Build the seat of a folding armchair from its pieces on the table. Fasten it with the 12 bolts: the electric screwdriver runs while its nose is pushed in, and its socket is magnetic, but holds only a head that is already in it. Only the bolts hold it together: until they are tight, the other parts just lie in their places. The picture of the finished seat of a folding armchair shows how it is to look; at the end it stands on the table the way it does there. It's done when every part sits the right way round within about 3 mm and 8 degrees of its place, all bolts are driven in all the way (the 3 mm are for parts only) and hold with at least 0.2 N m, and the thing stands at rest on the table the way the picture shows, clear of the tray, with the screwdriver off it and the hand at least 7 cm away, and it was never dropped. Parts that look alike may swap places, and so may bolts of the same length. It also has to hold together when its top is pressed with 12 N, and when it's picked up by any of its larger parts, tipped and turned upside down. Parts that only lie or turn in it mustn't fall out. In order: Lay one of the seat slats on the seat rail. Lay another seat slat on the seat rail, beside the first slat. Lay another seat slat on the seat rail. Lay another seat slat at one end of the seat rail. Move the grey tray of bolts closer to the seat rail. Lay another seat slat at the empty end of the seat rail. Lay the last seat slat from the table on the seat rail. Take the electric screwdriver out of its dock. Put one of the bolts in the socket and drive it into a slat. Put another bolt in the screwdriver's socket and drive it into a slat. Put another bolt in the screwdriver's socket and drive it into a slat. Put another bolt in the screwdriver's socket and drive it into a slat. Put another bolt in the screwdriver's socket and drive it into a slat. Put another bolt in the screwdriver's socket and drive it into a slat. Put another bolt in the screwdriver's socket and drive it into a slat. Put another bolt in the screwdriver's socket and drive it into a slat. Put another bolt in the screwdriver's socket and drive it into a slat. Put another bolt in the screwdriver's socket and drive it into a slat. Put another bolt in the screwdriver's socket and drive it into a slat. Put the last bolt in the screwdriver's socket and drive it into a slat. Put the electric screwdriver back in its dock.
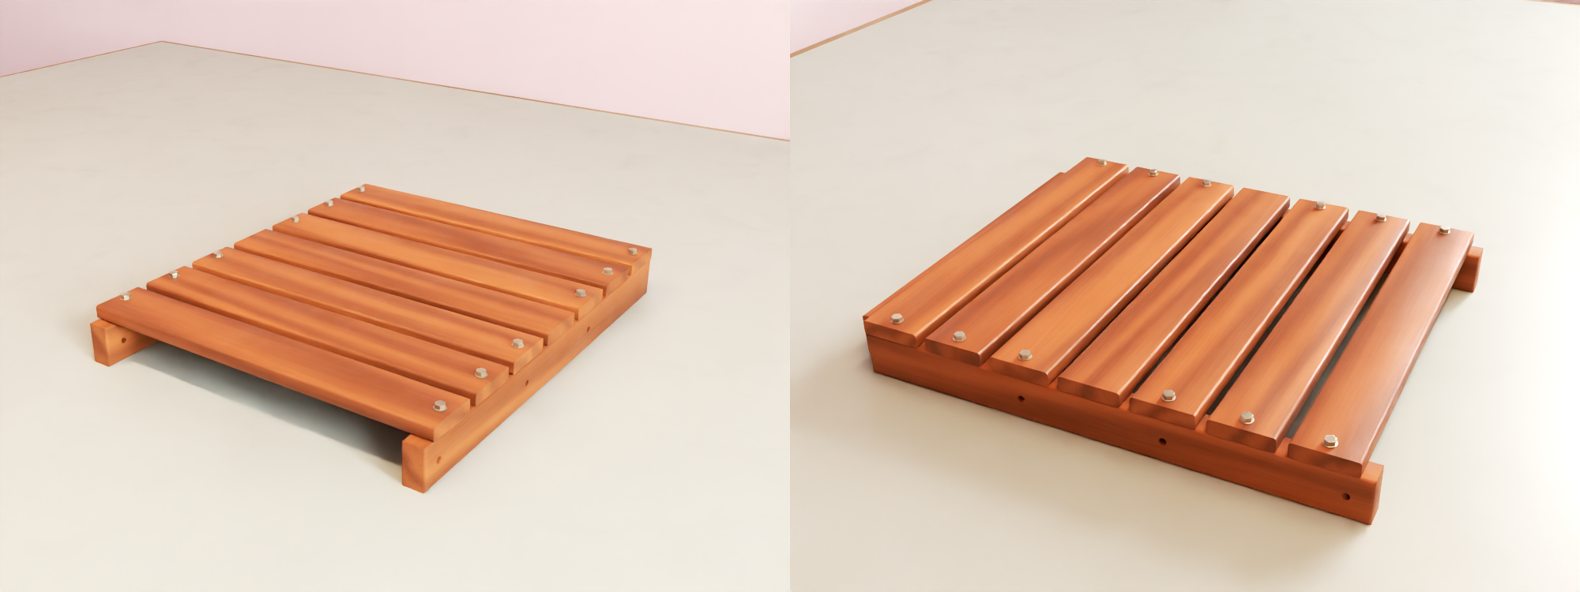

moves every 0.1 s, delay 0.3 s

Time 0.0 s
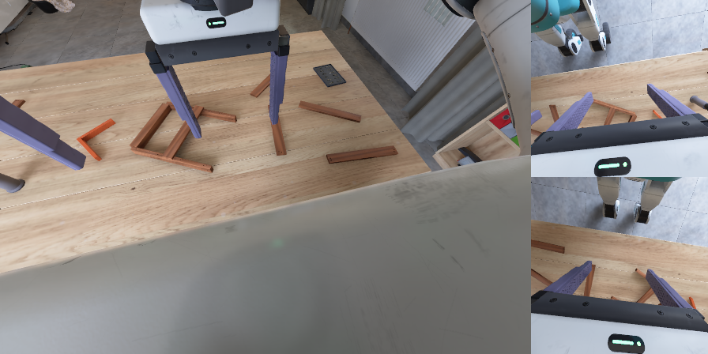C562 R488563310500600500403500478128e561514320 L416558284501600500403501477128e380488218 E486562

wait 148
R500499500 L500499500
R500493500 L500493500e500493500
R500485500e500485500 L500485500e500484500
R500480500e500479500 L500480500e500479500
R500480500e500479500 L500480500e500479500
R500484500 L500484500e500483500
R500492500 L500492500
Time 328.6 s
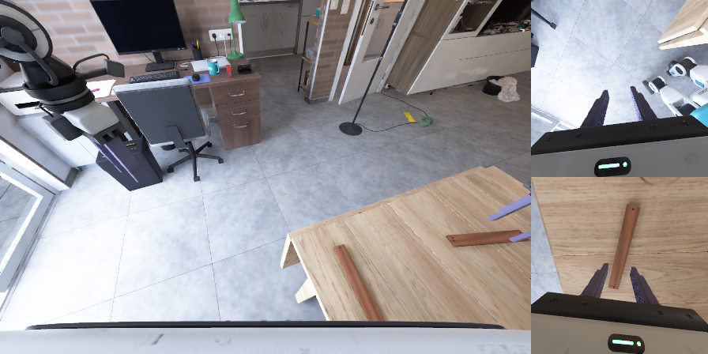C550 R674625303499600500515500401052e638539242 L424582323499600500587501451050e375521267 E500550

hold
hold
hold
hold
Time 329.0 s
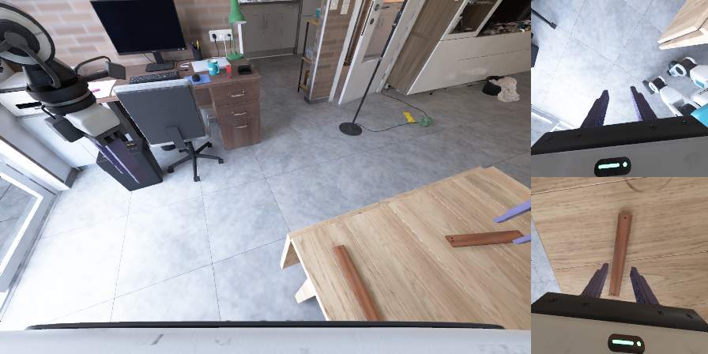C550 R680627302500600500506500400052e637540246 L424583323499600500587501451050e375521267 E500550

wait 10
R499501500500500500503
R494507500
R490514499500500500496
R485522499
R482528499
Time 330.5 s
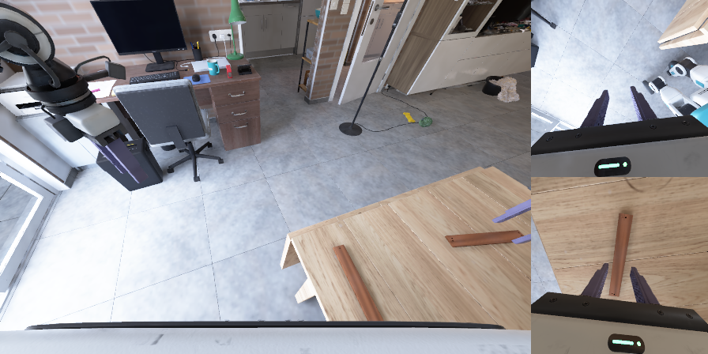C550 R680628302500600500506500400052e637540245 L424583323499600500587501451050e375521267 E500550

R487525499
R494519499
R498513500
R500507500
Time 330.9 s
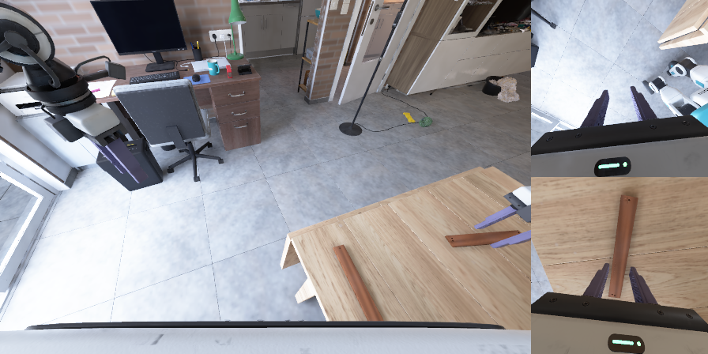C550 R673638302500600500506500400048e637541244 L424583323499600500587501451050e375521267 E500550

R500504501
R500503500
R500502500
R501501500
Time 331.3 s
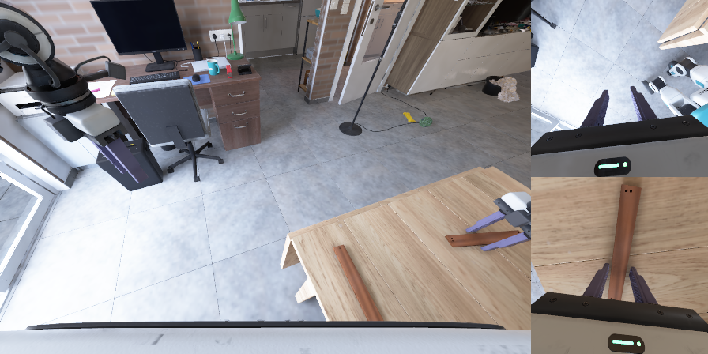C550 R672643302500600500506500400048e637543245 L424583323499600500587501451050e375521267 E500550

R501501501
hold
hold
R500500500500500500460
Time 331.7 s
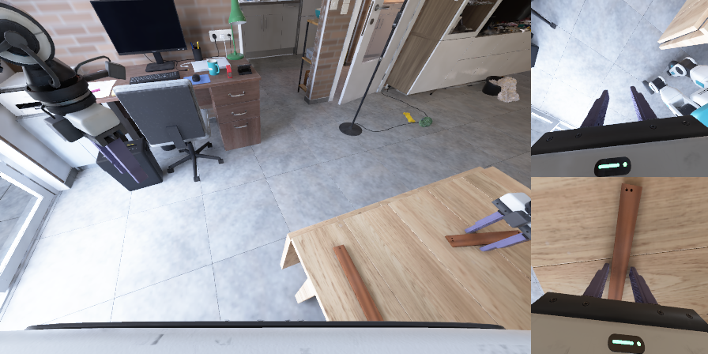C550 R672644302500600500506500400048e637543246 L424583323499600500587501451050e375521267 E500550

R500500500500500500460
R500500500500500500460
hold
hold
R500500500500500500465
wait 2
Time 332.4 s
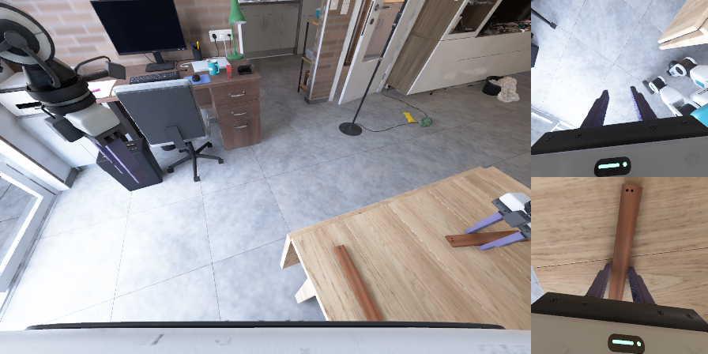C550 R672644302500600500506500400035e636544246 L424583323499600500587501451050e375521267 E500550

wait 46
R500496500
R499488500
R497479500
R493471501
R484468502
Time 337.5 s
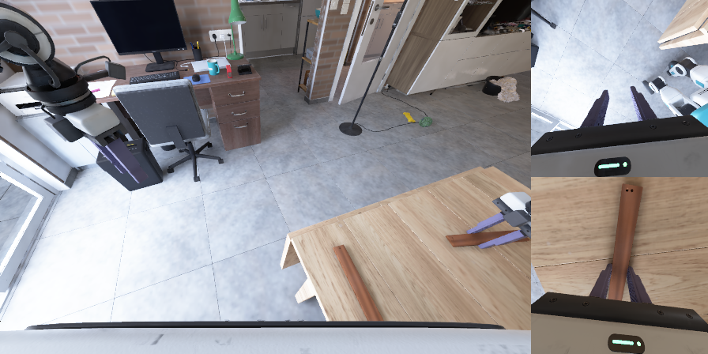C550 R672643302500600500506500400034e636543246 L424583323499600500587501451050e375521267 E500550

R470470504
R461473507
R458475509
R457477509
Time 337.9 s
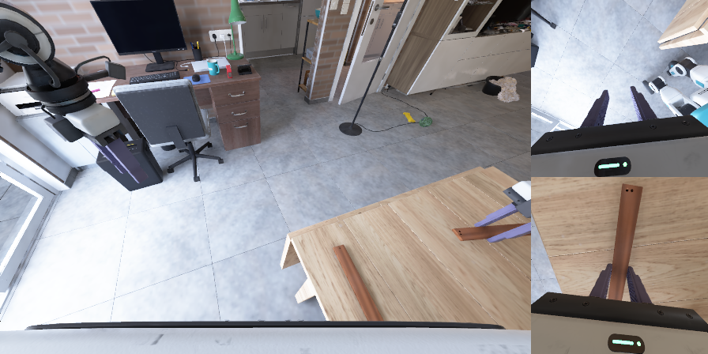C550 R667630303500600500506500400034e638540240 L424583323499600500587501451050e375521267 E500550

R456478509
R456478509
R456476509
R456476508
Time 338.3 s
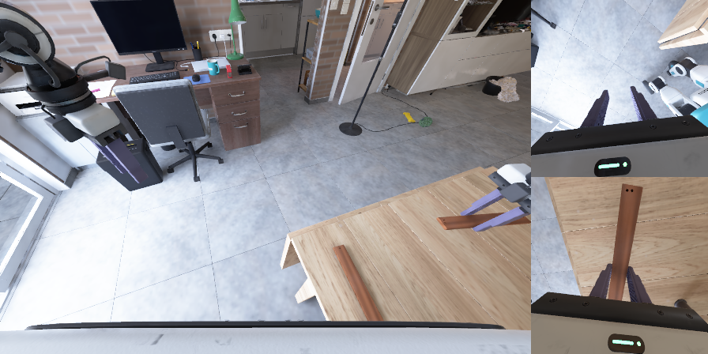C550 R648619307501600500506500400034e639538235 L424583323499600500587501451050e375521267 E500550

R457476508
R457476507
R456477506e497492517
R456477506 Le500503500
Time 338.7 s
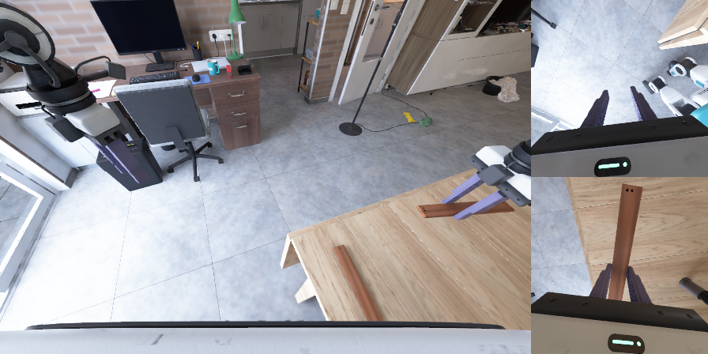C550 R629609311501600500506500400034e638537237 L424583323499600500587501451050e375521267 E500550

R456477506e494490522
R457477507 Le500503500
R456476509e490485527
R459479508
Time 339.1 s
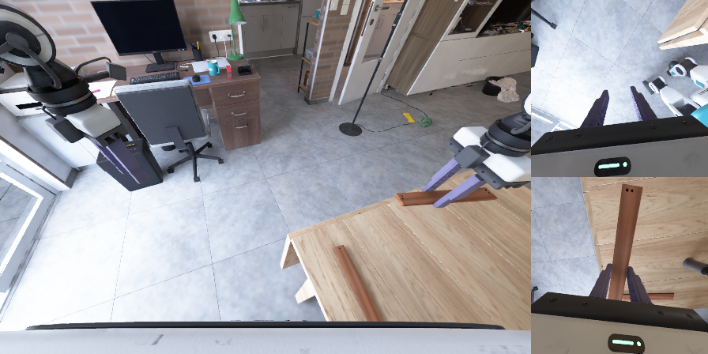C550 R609598314501600500506500400034e637535245 L423583323499600499587501451050e375521267 E500550

R463479508
R468484505
R474486504
R482491503
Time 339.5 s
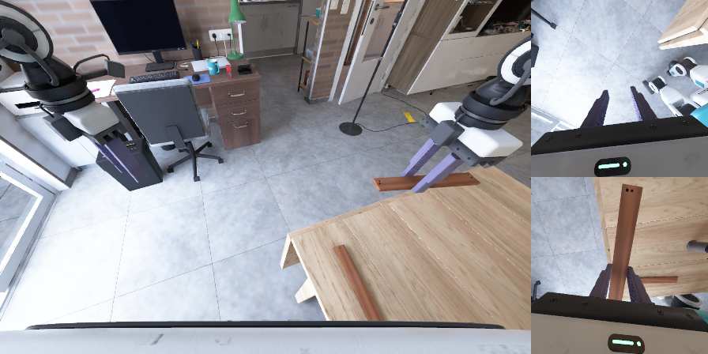C550 R591587318501600500506500400034e633529256 L424582323499600500587501451050e375522267 E500550

R492496501
R498499500
hold
hold
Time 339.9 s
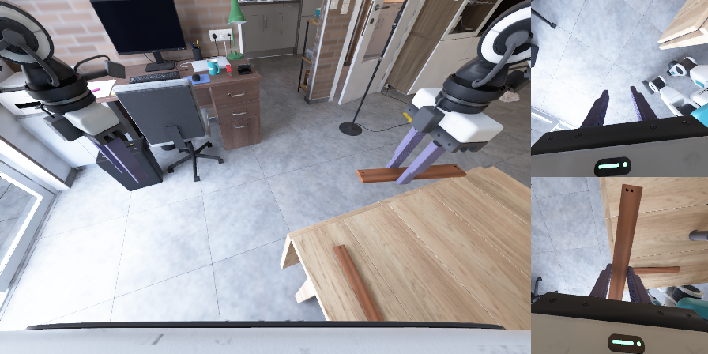C550 R581582320500600500506500400034e629526264 L424582323499600500587501451050e375522267 E500550

B498500500
B488500500
B473500500
B463500501
B464500501
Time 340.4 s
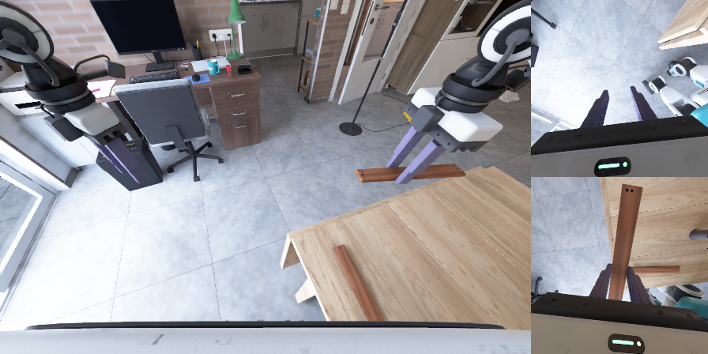C550 R580582320500600500506500400034e629526264 L424582323499600500587501451050e375522266 E500550

B476500500
B492500498
R503502501 L502502505 B501500492
R507501497499501500500 L507501507500502500500 B502500482
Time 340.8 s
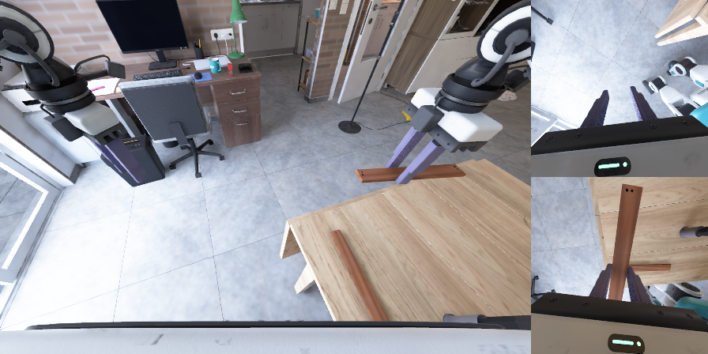C550 R580582320500600500506500400034e629526263 L424582323499600500587501451050e375522265 E500550

R512500491500503500500 L513499508500504500500 B501500472
R515499488500504500500 L516499509500504500500 B500500462
R516500488500505500500 L516500510500504500500 B500500453
R515500488500504500500 L516500510500504500500 B500500445
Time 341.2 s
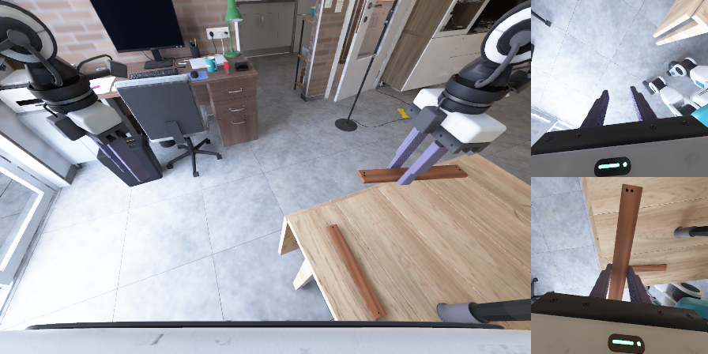C550 R582582318500600499505499400034e630526263 L425583324499600500586501450050e376521267 E500550

R513499488500504500500 L516500509500504500500 B500500438
R512500489500503500500 L514500508500503500500 B499500432
R510500491499503500500 L512500507500503500500 B499500428
R508499492 L509499505501503500500 B500500425
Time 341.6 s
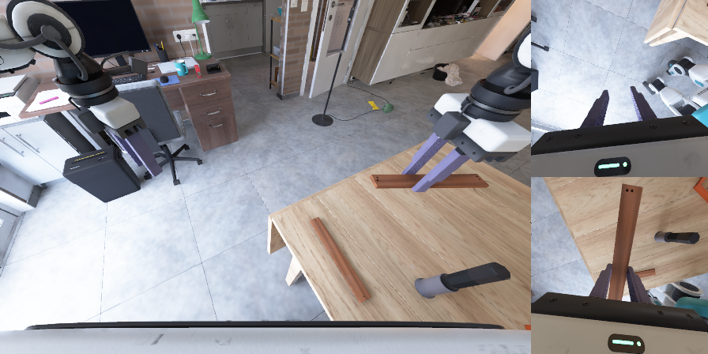C550 R588582313500600500499500400034e633528255 L432582328499600500583500444050e380520274 E500550

R506499494500502499500 L507500504 B500500423
R504500496 L505500503 B500500422
L502500502500501500500 B500500424
R500500501 L499500500 B500500427
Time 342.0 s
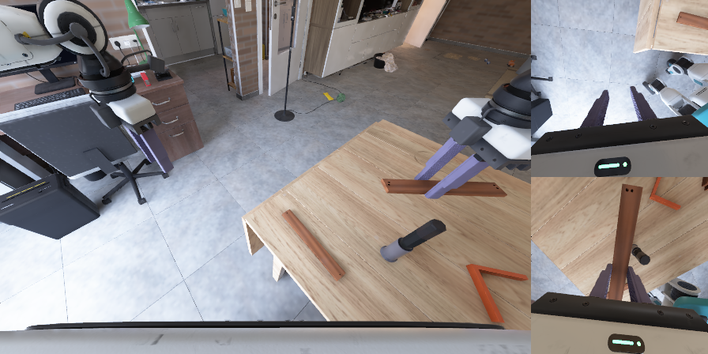C550 R593582309500600499494499400034e635530250 L437582331499600499580500440050e384519279 E500550

R497500503 L496500498500499500500 B500500431
R495500504500499500500 L494500496501498500500 B500500436
R493500506500498500500 L492500495501498500500 B500500442
R491499508500497500500 L490500495500498500500 B500500450
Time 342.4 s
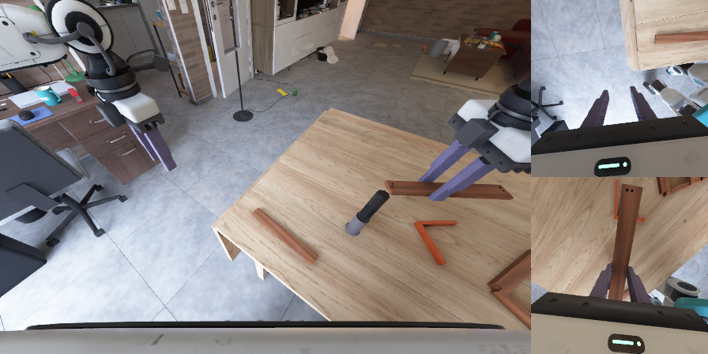C550 R594582308500600500493500400034e636530249 L438582332499600499579500439050e385519280 E500550

R489499509500497500500 L488500493500497500500 B500500459
R487500511500496500500 L486500491500496500500 B500500469
R486500512500496500500e493492515 L484500490500496500500 B500500479
R485500512500496500500 L483500490500496500500 B500500489
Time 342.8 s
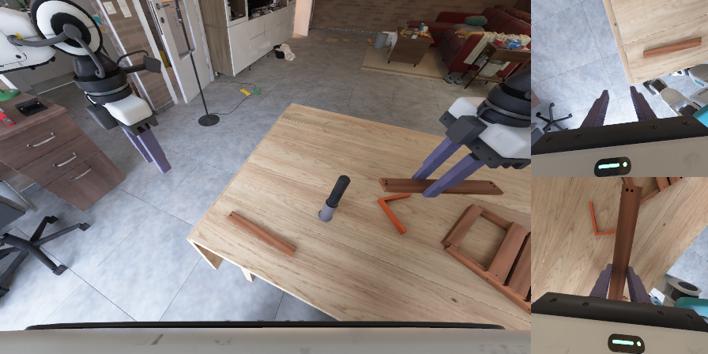C550 R591582310500600500495500400034e635529250 L436582331499600500581501441050e384520279 E500550

R485499512500496500500 L483500489500496500500
R486500510500496500500 L486500490500496500500
R490500507 L490500493
R496500504501499500500 L495500497499499500500
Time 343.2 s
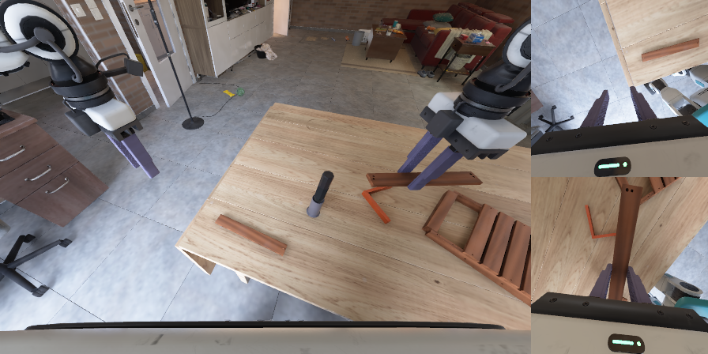C550 R586582315500600500501500400034e631527259 L429582327499600500584501446050e378521272 E500550

R499500501 L499500499
hold
L500500499500500500500
R500499501 L499500499
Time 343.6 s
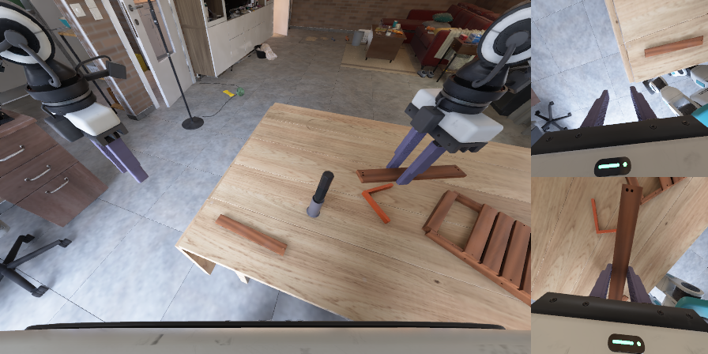C550 R581582319500600500506500400034e629526264 L424582323499600500587501450050e375523267 E500550

L499500500
R499500500
R500500500 L500500500
hold
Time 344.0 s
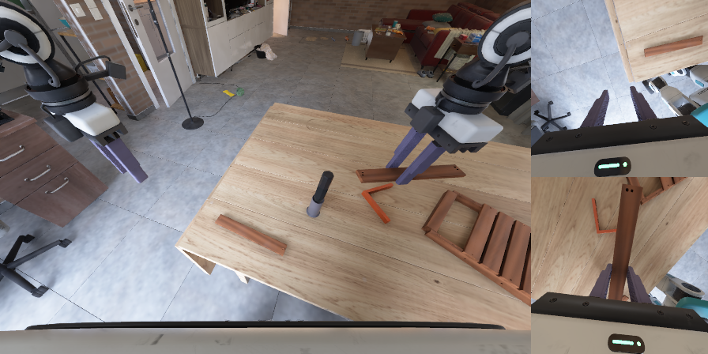C550 R581583319500600500506500400034e629526264 L424582323499600499587501450050e375523267 E500550

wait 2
L501500500
R500493500 L508500499498500496500
R499485500 L517500498496501490500
R490480499500494505500 L530499498494502483500
R479478498499486510500 L543497497492502477500
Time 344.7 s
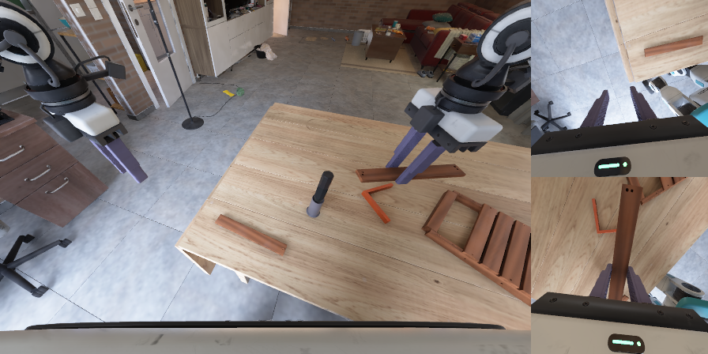C550 R581582320500600500506500400034e629526264 L424582323499600499587501450050e375523267 E500550

R469485497499479515500 L551494498490501472500
R462496496499475519500 L552490501489500469500
R460501497499474521500 L551487503489498468500
R460500498501475522500 L549483505490495468504e503514507
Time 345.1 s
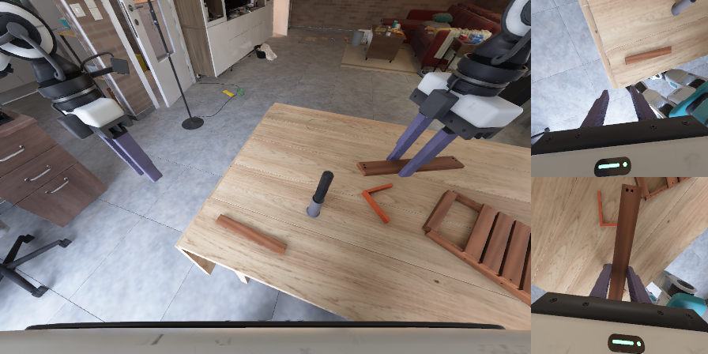C550 R576574319492600500516501401034e628524265 L437582322523597490583475450050e376525269 E500550

R460498498503476523500 L546479509490493469500
R459496498505477524500 L544476512490491470500
R458494499507479525500 L540474517489488470500
R459492499509481526500 L535473520489486471500
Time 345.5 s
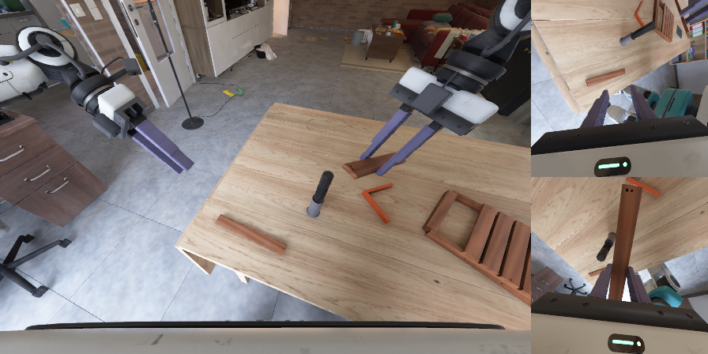C550 R559573318464593491551511415034e627528267 L459576322564573476562432460050e378531273 E500550

R460490501511483527500e498515504 L530473523489485473500
R459489503512485528500 L526474525489484475500
R459487506514489528500 L519480521490487480500
R459484508516492529500 L512487514493491487503
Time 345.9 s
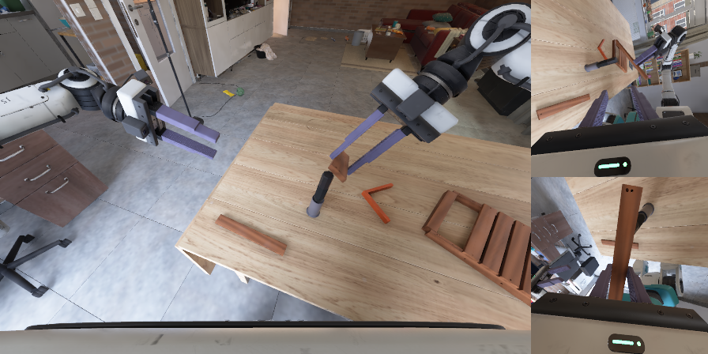C550 R541571318436575483566542438034e626535270 L477565329592533480529406482054e379540276 E500550

R460483510518496529500 L507492507497494493500
R462483514519500528500 L503498502499498497500
R465483518520504526500 L500500500
R469485520519507524500 L500500500500500500495
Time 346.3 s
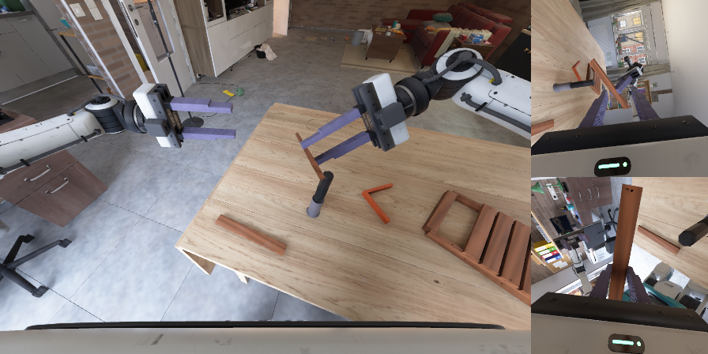C550 R522566321413546482549579463034e624544273 L486556338600502496502400500054e380548276 E500550

R476489517515508519500
R484492512511506513500
R492495506506503507500
R497499502
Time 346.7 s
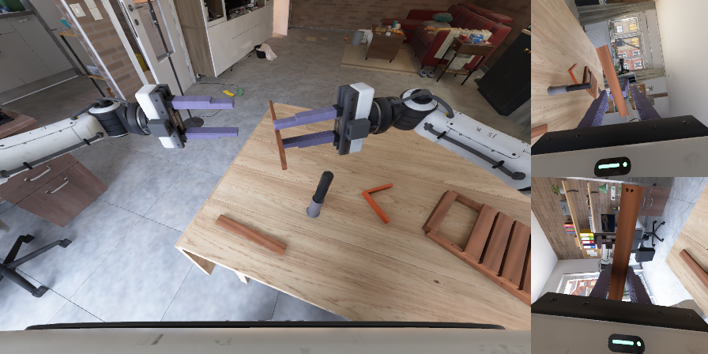C550 R506559329401512495513599489034e620557274 L486555339600500498500400501057e380549276 E500550

R499500500
hold
hold
hold
